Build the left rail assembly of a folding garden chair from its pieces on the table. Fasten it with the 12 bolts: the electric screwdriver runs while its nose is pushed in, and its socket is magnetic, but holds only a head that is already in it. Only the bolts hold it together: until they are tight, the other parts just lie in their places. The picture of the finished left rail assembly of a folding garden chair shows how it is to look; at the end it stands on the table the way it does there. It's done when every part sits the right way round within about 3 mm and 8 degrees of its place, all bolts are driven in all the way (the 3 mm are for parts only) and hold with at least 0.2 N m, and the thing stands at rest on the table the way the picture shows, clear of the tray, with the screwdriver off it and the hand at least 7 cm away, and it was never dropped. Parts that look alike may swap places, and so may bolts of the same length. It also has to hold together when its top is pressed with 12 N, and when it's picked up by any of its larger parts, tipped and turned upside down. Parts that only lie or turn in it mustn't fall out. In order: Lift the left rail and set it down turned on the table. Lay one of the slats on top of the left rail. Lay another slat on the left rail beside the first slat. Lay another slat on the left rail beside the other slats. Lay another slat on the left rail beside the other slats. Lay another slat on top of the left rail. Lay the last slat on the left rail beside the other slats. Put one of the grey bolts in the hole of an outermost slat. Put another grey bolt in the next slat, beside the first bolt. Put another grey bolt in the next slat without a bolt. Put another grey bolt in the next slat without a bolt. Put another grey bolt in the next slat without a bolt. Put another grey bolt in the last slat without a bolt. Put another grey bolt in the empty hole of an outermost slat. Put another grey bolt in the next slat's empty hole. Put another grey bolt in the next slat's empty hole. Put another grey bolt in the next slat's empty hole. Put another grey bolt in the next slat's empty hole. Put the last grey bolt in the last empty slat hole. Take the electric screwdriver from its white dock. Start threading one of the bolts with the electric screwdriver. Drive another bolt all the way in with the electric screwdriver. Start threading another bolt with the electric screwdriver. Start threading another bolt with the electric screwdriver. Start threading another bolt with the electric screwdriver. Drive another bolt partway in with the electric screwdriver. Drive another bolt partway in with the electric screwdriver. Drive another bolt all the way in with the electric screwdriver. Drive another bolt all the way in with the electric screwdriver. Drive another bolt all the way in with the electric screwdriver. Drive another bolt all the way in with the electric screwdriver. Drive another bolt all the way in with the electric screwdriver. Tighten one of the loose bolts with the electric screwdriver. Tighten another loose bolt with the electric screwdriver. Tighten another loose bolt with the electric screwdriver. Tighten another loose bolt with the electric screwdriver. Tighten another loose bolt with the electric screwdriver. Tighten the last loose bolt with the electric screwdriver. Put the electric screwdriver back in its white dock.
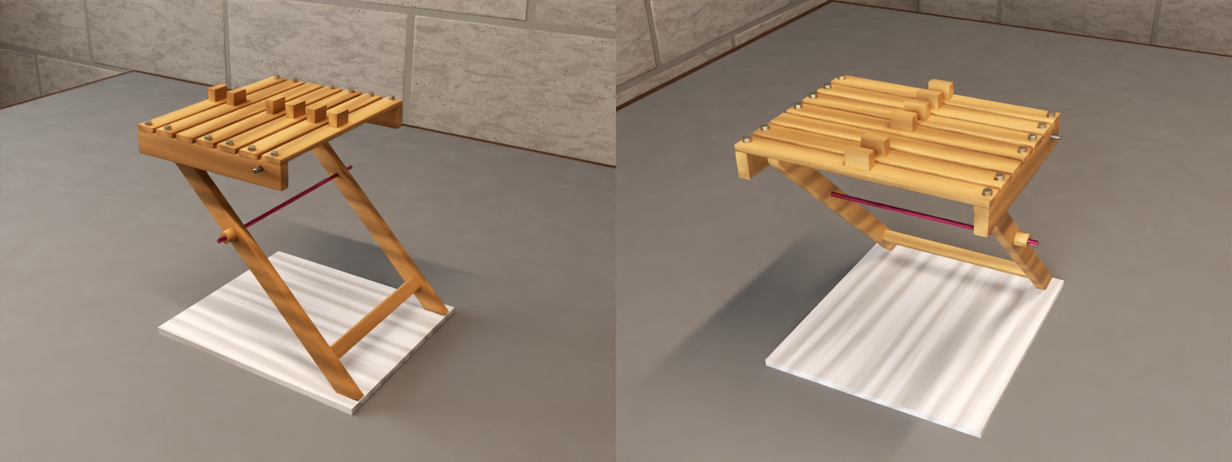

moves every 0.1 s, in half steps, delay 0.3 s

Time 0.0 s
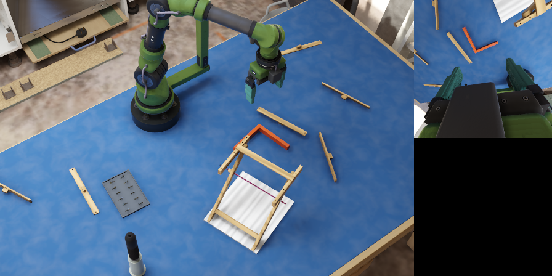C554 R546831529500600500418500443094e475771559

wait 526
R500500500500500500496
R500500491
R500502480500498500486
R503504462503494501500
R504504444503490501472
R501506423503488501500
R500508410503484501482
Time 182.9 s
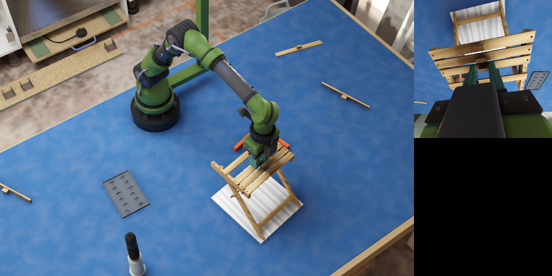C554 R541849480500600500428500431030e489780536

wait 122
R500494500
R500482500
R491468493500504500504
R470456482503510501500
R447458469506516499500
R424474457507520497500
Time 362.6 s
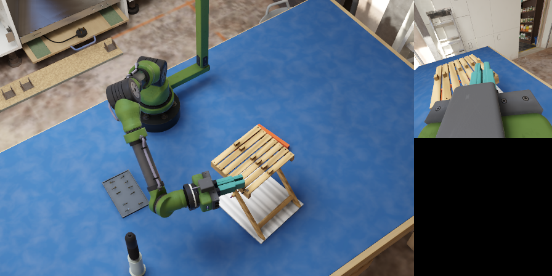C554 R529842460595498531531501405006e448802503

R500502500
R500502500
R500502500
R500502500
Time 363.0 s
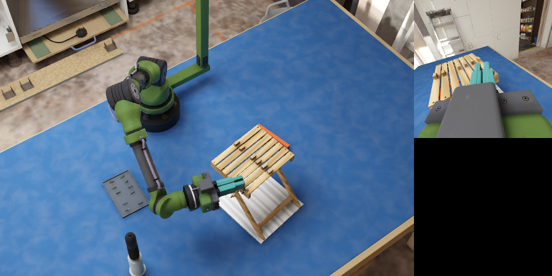C554 R529843460595498531531501405006e448802503

hold
R500502500
hold
hold
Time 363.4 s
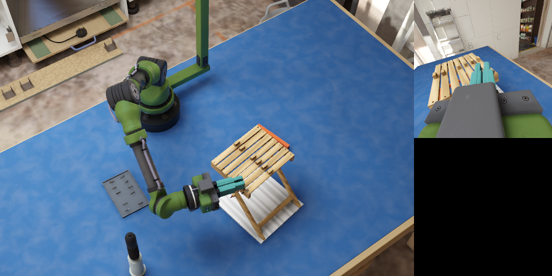C554 R529844460595498531531501405006e448803502

hold
hold
hold
R500502500
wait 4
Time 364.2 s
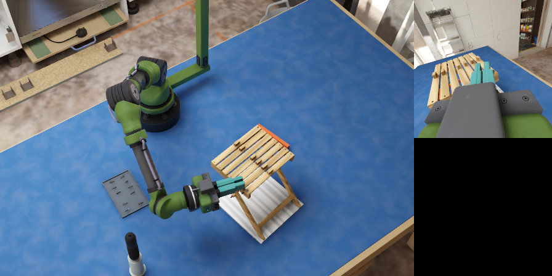C554 R529844460595498531531501405006e448803502

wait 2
R500502500
R500504500
R500504500
hold
R500502500
hold
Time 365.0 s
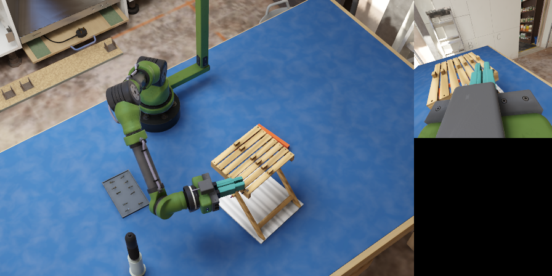C554 R529845460595498531531501405006e448803502

R500502500
R500502500
R500502500
hold
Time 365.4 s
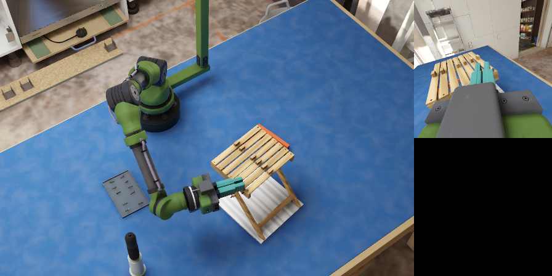C554 R529845460595498531531501405006e448803502

R500502500
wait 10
R500502500500500500515
R500502500500500500506
hold
hold
hold
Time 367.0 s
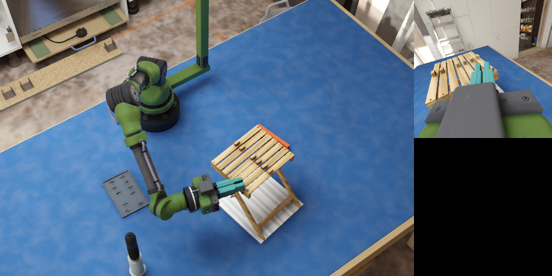C554 R529845460595498531531501405006e448804502

hold
hold
hold
hold
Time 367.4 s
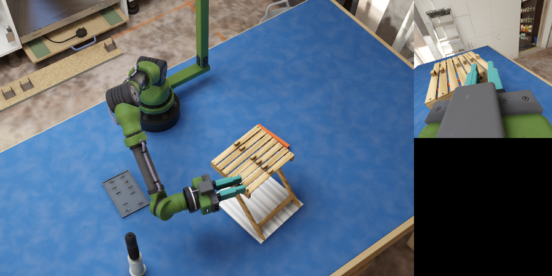C554 R529846460595498531531501405021e448804502

hold
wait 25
R497496499
R492490497
R481482491499502503500
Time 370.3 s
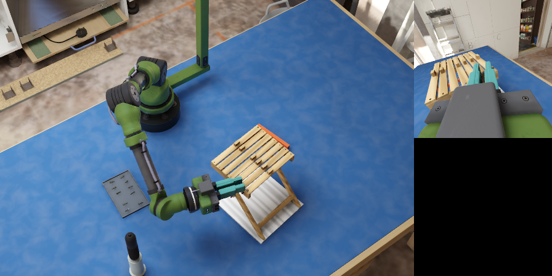C554 R529846460595498531531501405012e448804502

R466474482498506510500
R455480476494510522500
R447510477490512537500
R442542488490512546500
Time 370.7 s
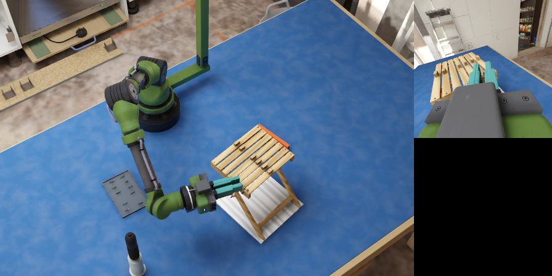C554 R526843459595500530530501405012e447803503

R440570509491504545500
R440584528492496543500
R440588542493492540500
R438584549495488539500
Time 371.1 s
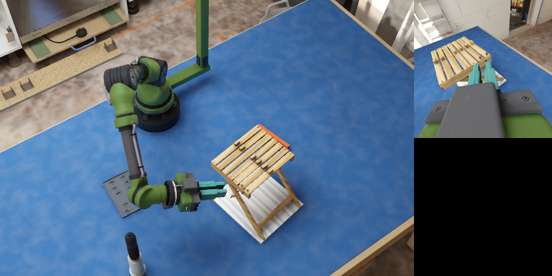C554 R514847455594528521521502402012e447794509

R435580550493486540500
R430572550490484542500
R420564546484484544500
R409556542480484544500
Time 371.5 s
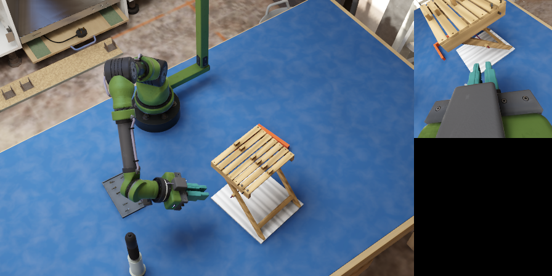C554 R501866464580554525527505404012e447791513

R402544536477484543500
R398534531476484541500
R395526530476482539500
R397524534478480536500
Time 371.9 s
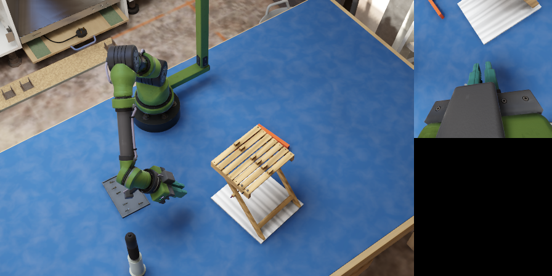C554 R483879474556579524536502407012e449785520

R399526539483478531500
R412532538487480525500
R437542530490484517500
R460546519494490511500
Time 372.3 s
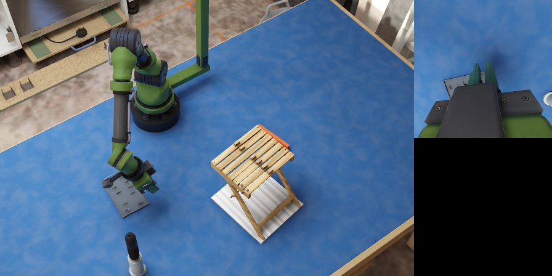C554 R461885481529594515549498413012e450779529

R482538510
R495526504
hold
hold
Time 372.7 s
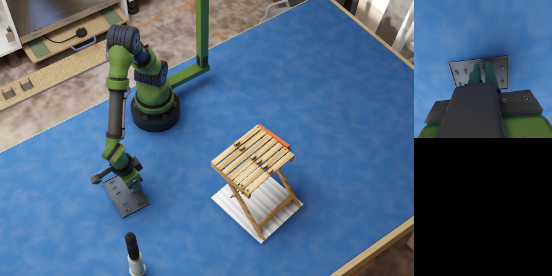C554 R449894487517598511557499418012e449778531

hold
R502500499
hold
hold
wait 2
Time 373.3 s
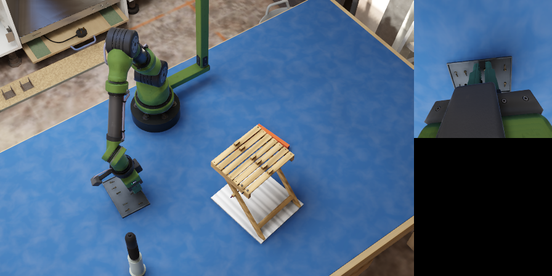C554 R449896487517598511557499418012e448779529

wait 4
R500500500500498500495
R506502504500496500500
R511506506500494500488
R509510505
R503512503500498500500
R497510499
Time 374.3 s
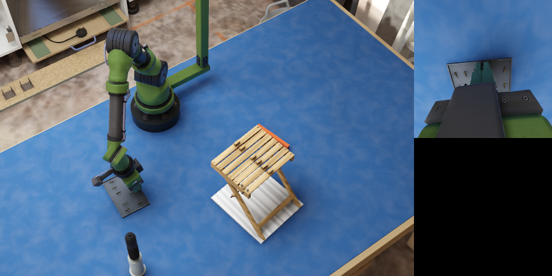C554 R450896487517598511559499419000e448779529

R491504495500500500508
R491496493
R494490496500500500512
R493488494
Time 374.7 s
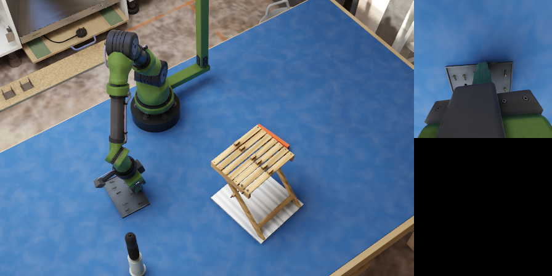C554 R450898487516598511560499420000e448780528

R491490493
hold
hold
hold
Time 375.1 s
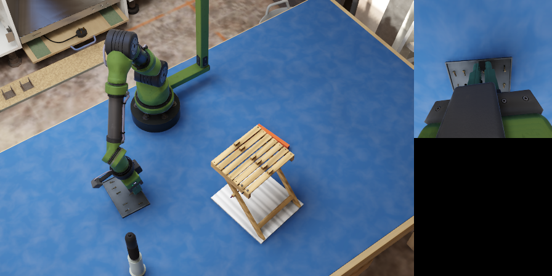C554 R448896486516598511560499420012e448780528

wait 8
R500502500e509500496
R500508500
R503512501
R501514502
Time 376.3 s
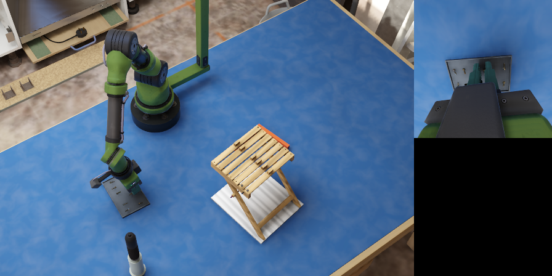C554 R448896486516598511560499420012e447780528

R500514500
R500510500
R500506500
R500502500
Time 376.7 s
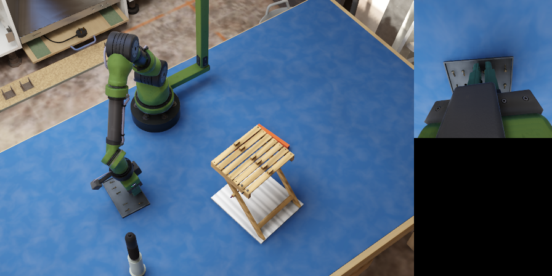C554 R448899486516598511560499420012e448780527

R500502500500500500488
hold
hold
hold
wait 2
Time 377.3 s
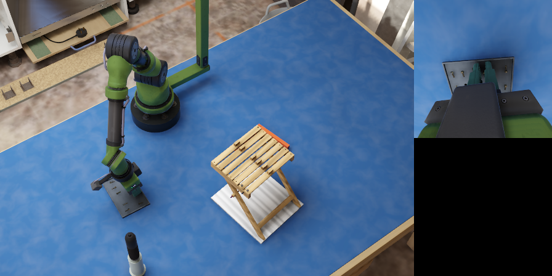C554 R448899486516598512560499420007e448781526

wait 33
R500498500
R503486501
R508468499502502499500
R520448491503506497500
R540436481504510489500
R565440469507518482500
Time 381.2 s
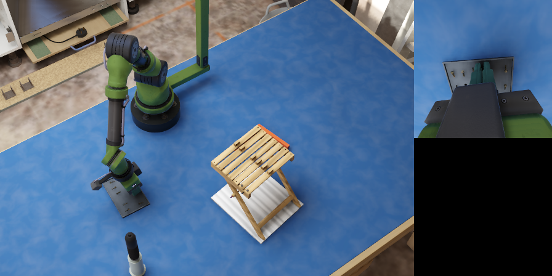C554 R448898486516598511560499420006e448781527

R585448461509524476500
R596450456511524471500
R600448454512524467500
R599444457512524462500
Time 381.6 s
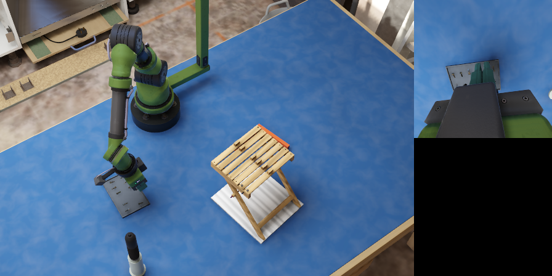C554 R456886482524596513553498415006e451778531

R595438458513522459500
R590432456514518457500
R588424457513516455500
R584420461513514455500
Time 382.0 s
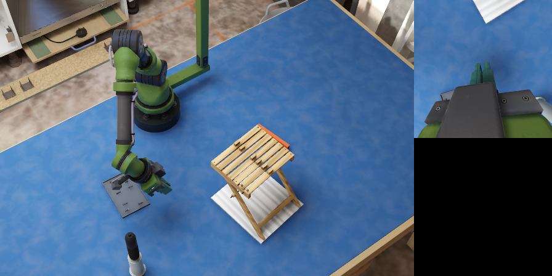C554 R477875473548586515536495407006e452779528

R581416467512510453500
R582412473513506451500
R583414481517500449500
R585420494521494443500
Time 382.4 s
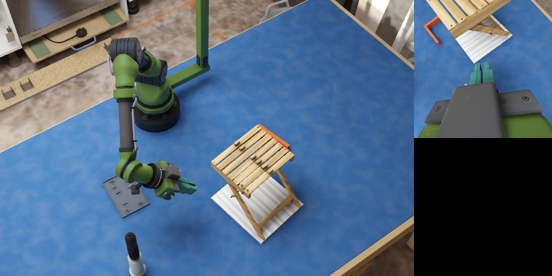C554 R496859464574565515524496403006e450782523

R581440506523490442500
R567480519520486446500
R548512525516486456500
R522526516509492476500
